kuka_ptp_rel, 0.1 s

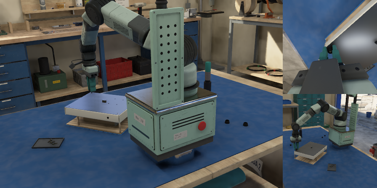R joints -26 62 -27 76 31 50 80, 580 78 117, 0 0 -100, -100 -2 0, 19. Camera -847 588 608, 82 -46 -34, -50 -86 -5

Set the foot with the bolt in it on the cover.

PTP_REL {A1 0.01, A2 0.07, A3 0.03, A4 -0.01, A5 0.02, A6 -0.06, A7 -0.01}
GRIP(14.2)
